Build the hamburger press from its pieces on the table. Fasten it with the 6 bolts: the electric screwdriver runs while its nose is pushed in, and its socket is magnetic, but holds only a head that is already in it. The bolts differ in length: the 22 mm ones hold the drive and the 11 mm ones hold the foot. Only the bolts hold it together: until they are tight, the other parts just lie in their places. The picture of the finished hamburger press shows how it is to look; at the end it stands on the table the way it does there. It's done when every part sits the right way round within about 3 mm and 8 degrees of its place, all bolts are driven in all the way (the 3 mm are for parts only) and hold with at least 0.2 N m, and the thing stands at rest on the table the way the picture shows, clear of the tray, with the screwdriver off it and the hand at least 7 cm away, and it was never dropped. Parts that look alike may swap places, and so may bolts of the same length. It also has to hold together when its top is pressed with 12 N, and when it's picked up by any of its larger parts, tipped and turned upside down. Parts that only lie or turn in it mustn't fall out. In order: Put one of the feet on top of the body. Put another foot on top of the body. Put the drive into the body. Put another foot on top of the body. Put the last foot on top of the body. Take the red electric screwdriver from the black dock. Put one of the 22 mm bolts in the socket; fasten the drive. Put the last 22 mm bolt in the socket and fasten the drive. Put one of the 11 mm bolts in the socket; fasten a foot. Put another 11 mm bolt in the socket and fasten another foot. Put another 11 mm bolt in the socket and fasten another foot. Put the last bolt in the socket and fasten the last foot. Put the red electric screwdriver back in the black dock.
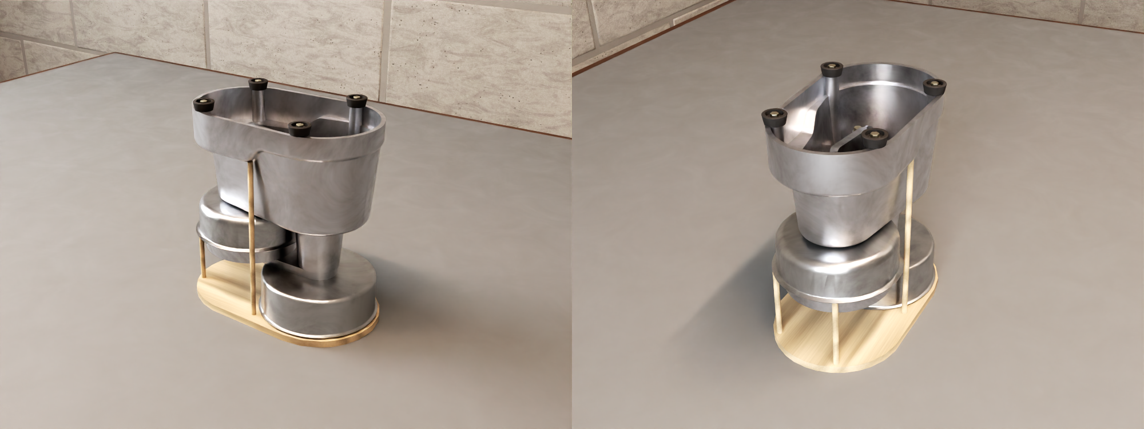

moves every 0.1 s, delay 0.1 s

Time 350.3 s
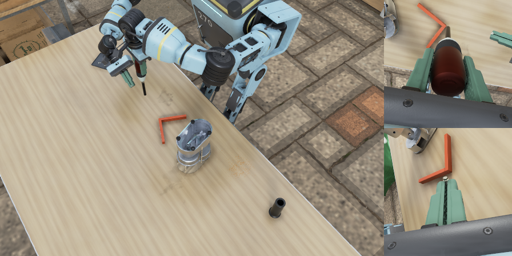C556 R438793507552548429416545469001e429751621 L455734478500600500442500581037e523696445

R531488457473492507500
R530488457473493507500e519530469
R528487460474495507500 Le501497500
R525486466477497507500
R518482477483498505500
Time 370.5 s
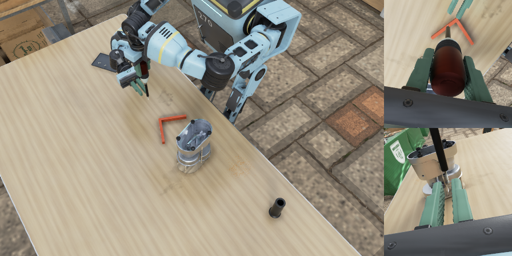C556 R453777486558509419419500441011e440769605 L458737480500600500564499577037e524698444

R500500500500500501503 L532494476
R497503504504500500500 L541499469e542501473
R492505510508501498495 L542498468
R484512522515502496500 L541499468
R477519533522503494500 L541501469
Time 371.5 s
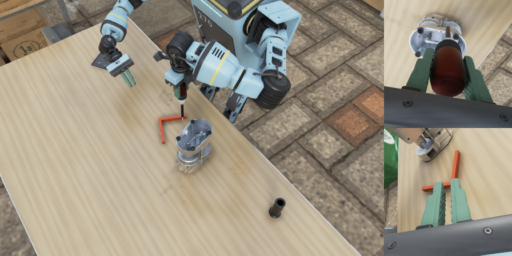C556 R435791511551547428415542467009e429750624 L498735448500600500564500577037e571701424

R468519542526513496500 L531511477
R469521542526514496500 L518517486
R468520542526515498500 L506519495
R467520543525517499500 L500515499500500500500
R467519543524518500500 L500507500
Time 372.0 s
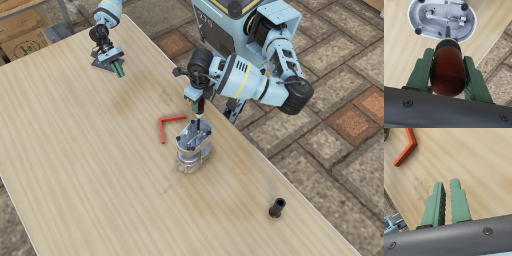C556 R418802534538575447416553514009e427739632 L509743439500600500564500577037e582707423

R468519543523519501500
R468519543522520502500 L500499500
R468518543521521503500e498489505
R469517542521521505500
R468516542520522506500
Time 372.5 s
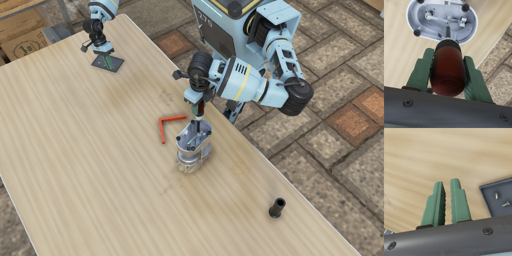C556 R400812558521594472431534564009e427733636 L509744439500600500564500577037e582707423

R468516542518522507500
R471515538515520507500
R475513532513517507500
R483509523509512506500
R490505514505507504500
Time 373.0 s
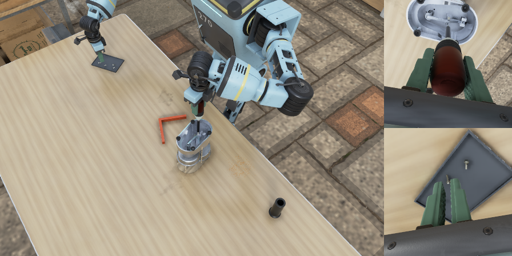C556 R385820579503600496458504591009e427733636 L509744439500600500564500577037e582707423

R496502507503503502500
R499501502501501501500
hold
hold
hold
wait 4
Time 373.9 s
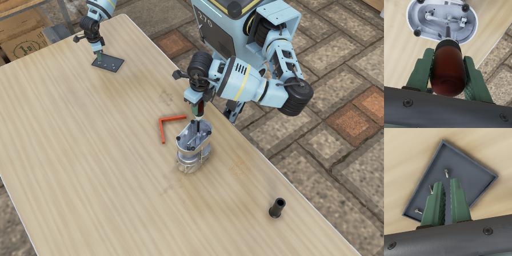C556 R383821582500600500462500593009e427733636 L509744439500600500564500577037e582707423

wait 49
L500500500
L500502500
L500503500
L500504500e502498500
L500504500
L500503500
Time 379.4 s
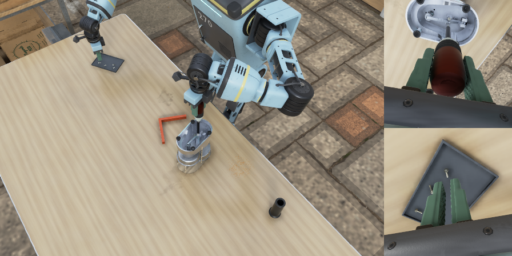C556 R383821582500600500462500593009e427733636 L509746439500600500564500577037e583707423

L499503500
L499505500
L500505501
L501504501
L501504500
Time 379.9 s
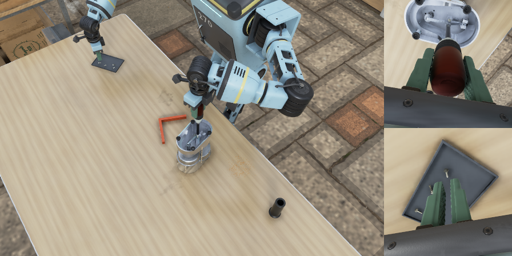C556 R383821582500600500462500593009e427733636 L509749439500600500564500577037e583708423

L500504500
L499505500
L499504500
L500503500
L500503500
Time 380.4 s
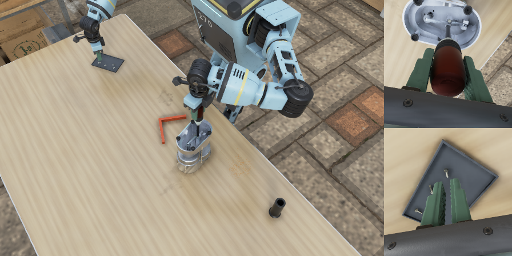C556 R383821582500600500462500593009e427733636 L509752439500600500564500577037e583709423

L500502500
L501501500
hold
hold
L500499500
hold
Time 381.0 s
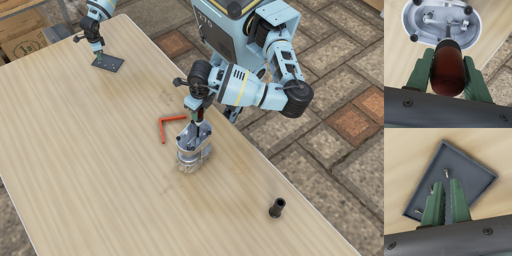C556 R383821582500600500462500593009e427733636 L509753439500600501564500577037e584709423

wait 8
L500501500
L500504500
L500505500
L500505500
hold
hold
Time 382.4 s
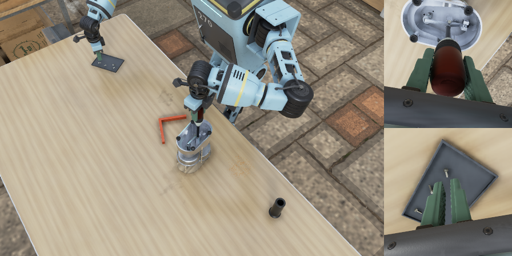C556 R383821582500600500462500593009e427733636 L509754439500600500564500577037e584710423

hold
L500504500
hold
L500504500
L500504500
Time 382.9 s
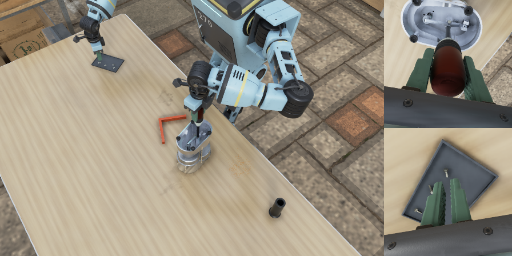C556 R383821582500600500462500593009e427733636 L509754439500600500564500577037e584710423

hold
L500504500
hold
L500504500
L500505500
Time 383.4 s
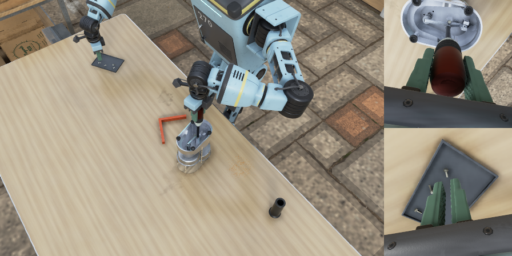C556 R383821582500600500462500593009e427733636 L509754439500600500564500577037e584710423

hold
hold
hold
hold
hold
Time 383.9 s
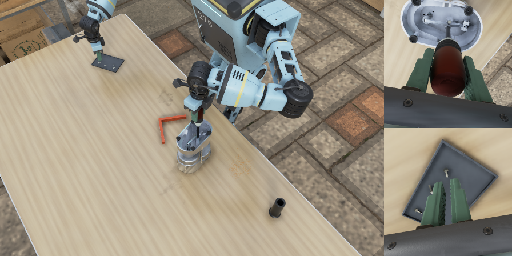C556 R383821582500600500462500593009e427733636 L509754439500600500564500577037e583710423

hold
L500505500
hold
L500504500
hold
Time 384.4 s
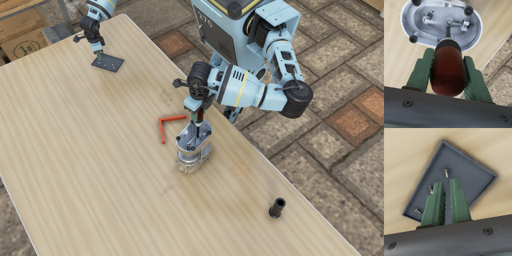C556 R383821582500600500462500593009e427733636 L509754439500600500564500577037e583710423

L500504500
L500505500
hold
hold
hold
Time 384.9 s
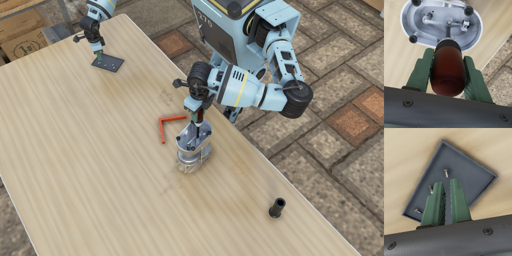C556 R383821582500600500462500593009e427733636 L509755439500600500564500577037e583710423

hold
hold
L500505500
hold
hold
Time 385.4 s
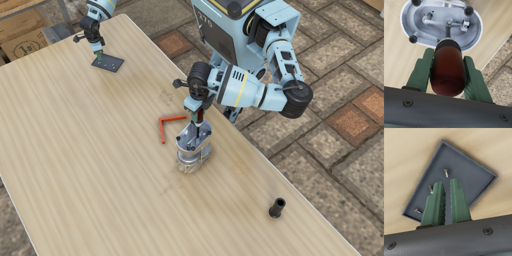C556 R383821582500600500462500593009e427733636 L509755439500600500564500577037e583710423

hold
hold
L500505500
hold
hold
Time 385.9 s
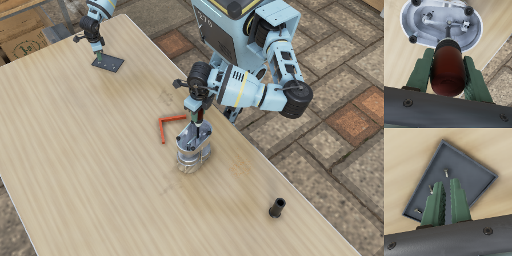C556 R383821582500600500462500593009e427733636 L509755439500600500564500577037e583710423

hold
hold
L500505500
hold
hold
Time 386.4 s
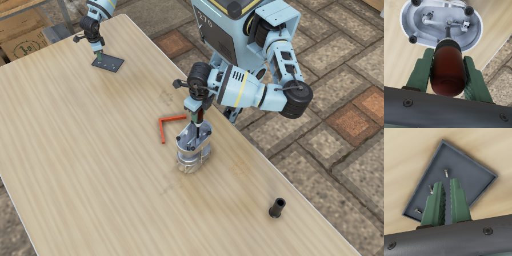C556 R383821582500600500462500593009e427733636 L509755439500600500564500577037e584710423

hold
hold
L500505500
hold
hold
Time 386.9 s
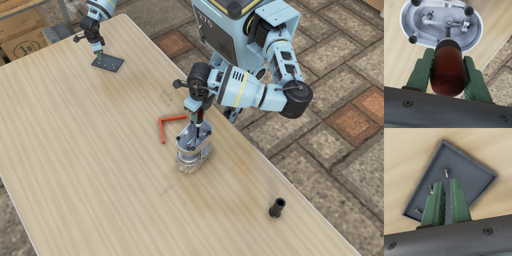C556 R383821582500600500462500593009e427733636 L509755439500600500563500578037e584710423

hold
hold
hold
hold
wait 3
Le481584506
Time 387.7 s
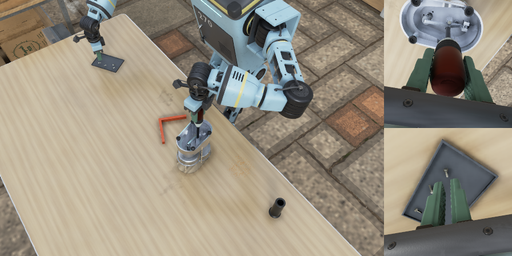C556 R383821582500600500462500593009e427733636 L509755439500600500564500577037e584710423

hold
hold
hold
L503504497
L501500499e504499500
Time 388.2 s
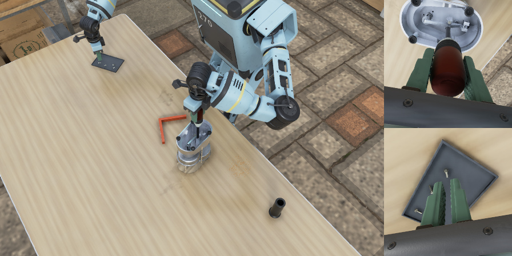C556 R383821582500600500462500593009e427733636 L509755439500600500563500578037e578731424

L500497500
L500494500e502490498
L500486500e501485497
L500476500e499480497
L500470501e498475497
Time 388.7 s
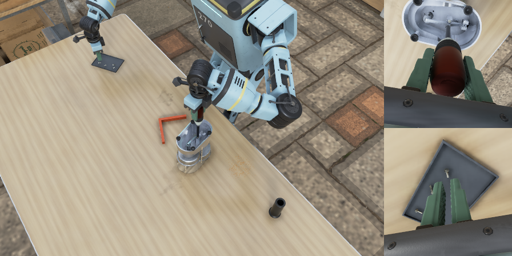C556 R383821582500600500462500593009e427733636 L509749439500600500564500577037e578724423

L500470501e498474498
L500477500
L500487500e500489500
L500495500
hold
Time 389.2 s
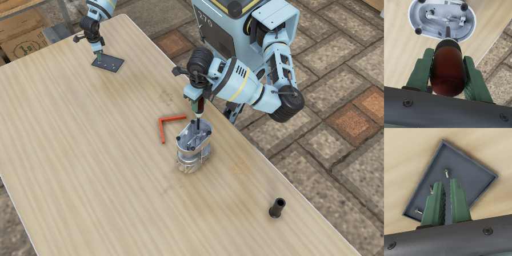C556 R383821582500600500462500593009e427733636 L509739439500600500564500577037e578716423

hold
hold
hold
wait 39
R500503500
R500510500500501500500
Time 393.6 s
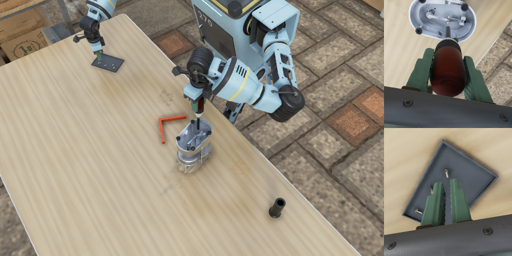C556 R383821582500600500462500593009e427733636 L509739439500600500564500577037e578715423

R500515500500502500500
R500516500500502500500
R500512499500501500500
R501508500
R500504501
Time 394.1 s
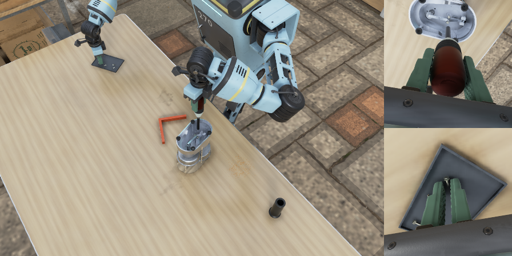C556 R383828581500600500464500593009e427736633 L509739439500600500564500577037e578715423

hold
hold
R500501500500500500496
hold
hold
R500501500500500500497
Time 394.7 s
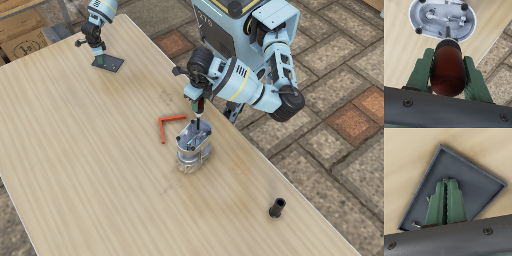C556 R383829582500600500464500593002e427736633 L509739439500600500564500577037e578715423

hold
hold
hold
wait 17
R500500499 L499499501
R500493500 L496496504e496494499
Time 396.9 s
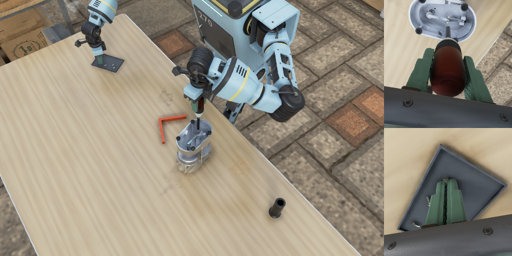C556 R383829582500600500465500593001e427736633 L509739439500600500564500577037e578715423

R500483500 L490492508e491487499
R502469499499499499500e499483510 L478492516e479481501
R505457493498496498500 L465494525e468476503
R515464481494490496500 L459498529e461473506
R525477467490484493500 L457499530e459476509
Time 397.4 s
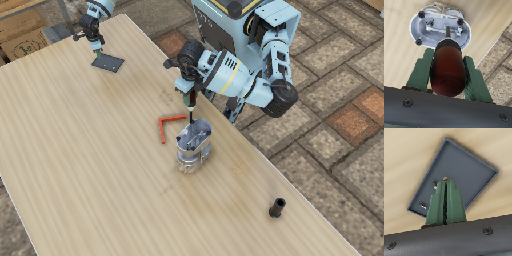C556 R385813579502600497460503592001e427729638 L497737448500600500564500577037e564705424

R530485458486480492500 L457496530e458478512
R532489455484478493500 L458496530
R533493455483478494500 L458498530
R532489454482479495500 L457497530e456492521
R533490455481479496500 L458497529
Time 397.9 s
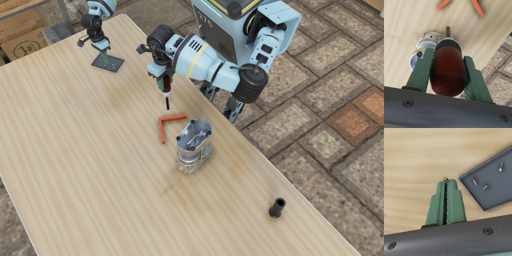C556 R402806555519594473431532565001e426732634 L474736465500600500564499577037e539697433

R532489456480480498500 L459496528
R533490457480481498500 L466498524
R532489457479481499500 L474498518
R533488455478482501500 L484498511
R534488455478483502500 L493498505
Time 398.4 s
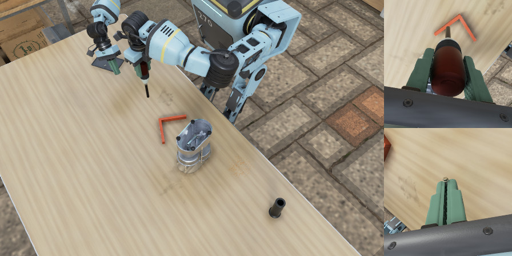C556 R419800531536579450415550518001e426739627 L456735478500600500564499577037e523696445

R533488456477484502500e502517482 L498498501
R533489456476485503500 L500499500
R532489456476487504500
R531488456475488504500
R531488457475488505500
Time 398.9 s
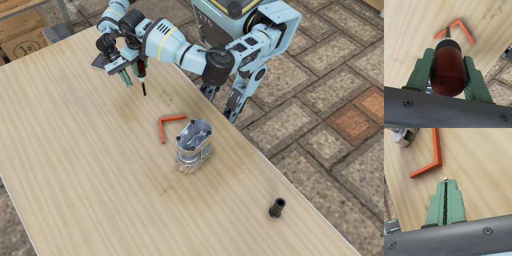C556 R435794508548558434413544476001e428748618 L455735478500600500564500577037e523696445

R532489459475490506500
R531488459474492507500
R530488459474493507500
R526485465478494506500
R520483473482496505500
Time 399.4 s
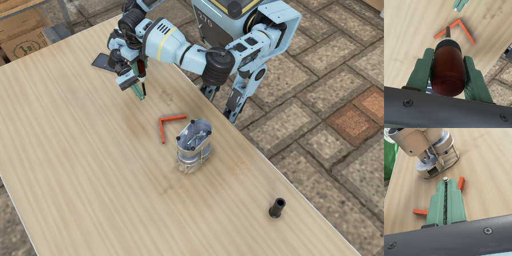C556 R453787483556527422418510444001e438766600 L455735478500600500564500577037e523696445

R511481485490498503500
R504482495
R500487500499500500500
R500495500
R500499500
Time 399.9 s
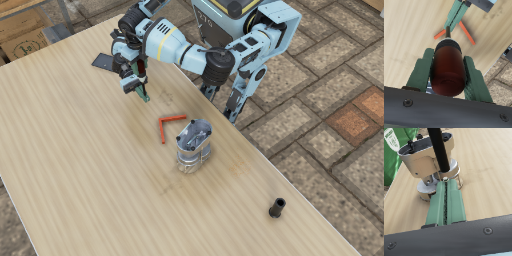C556 R457779477558519421419500441001e439766597 L455735479500600500564500577037e523696445

hold
hold
hold
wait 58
L502502499
L504505498
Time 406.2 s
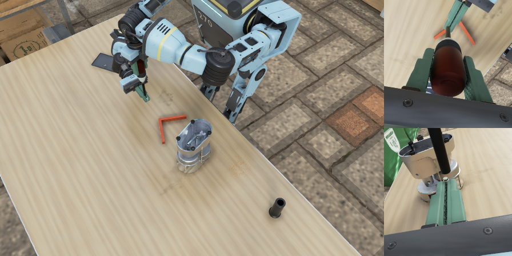C556 R457779477558519421419500441001e439766597 L455735478500600500564500577037e523696445

L505507498e506501495
L504507498
R500499500 L503505499
L501503500500499500500
L500501500500492500500
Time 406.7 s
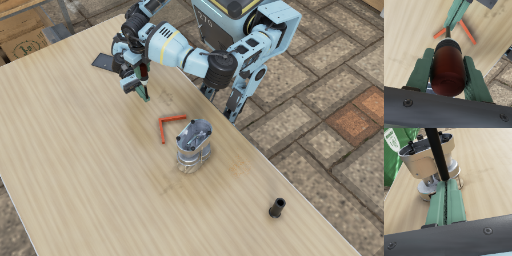C556 R457779477558519421419500441001e439766597 L457738477500600500563500577037e525697443

L500501500500484500500
L501501500500476500500
L501501500500470500500
L500501500500467500500e501495500
L500500500500467500500
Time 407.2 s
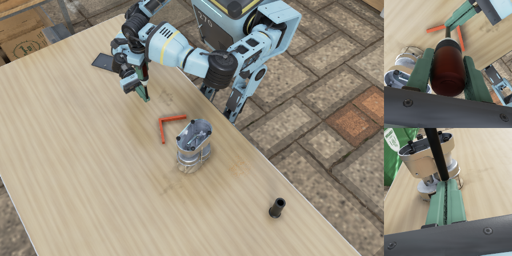C556 R457779477558519421419500441001e439766597 L457739477500600500521500598037e525696443

L500500500500467500500
L500500500500467500500
L500500500500466500500
L500500500500467500500e502495500
L500499500500473500500
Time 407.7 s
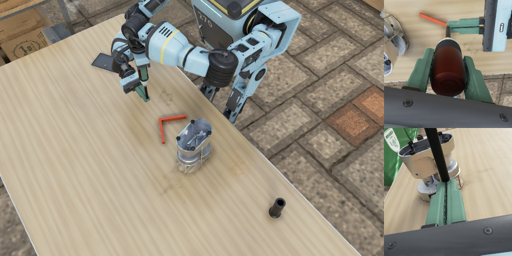C556 R457778477558519421419500441001e439766597 L457739477500600500464500593037e525695443

L500499500500480500500
L501499501500489500500
L501500500500496500500
hold
L500500500500500500500
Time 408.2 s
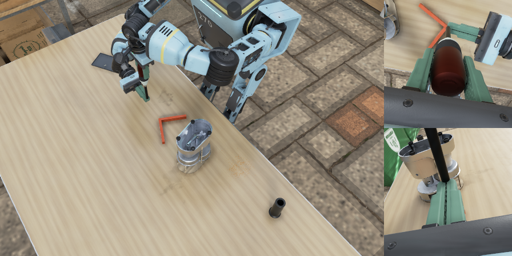C556 R457778477558519421419500441000e439766597 L457739477500600500442499581037e526694443

hold
hold
hold
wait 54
R500500500500500500514
R500500500500500500510
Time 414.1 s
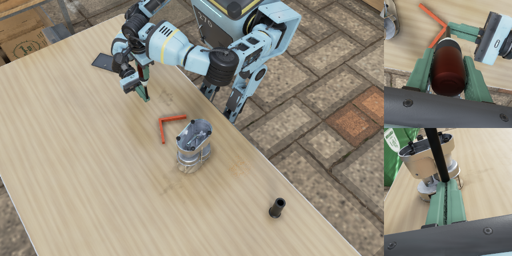C556 R457778477558519421419500441002e439766597 L457739477500600500442500581037e526694443

hold
R497499505
R493498511
R490497514
R490497513
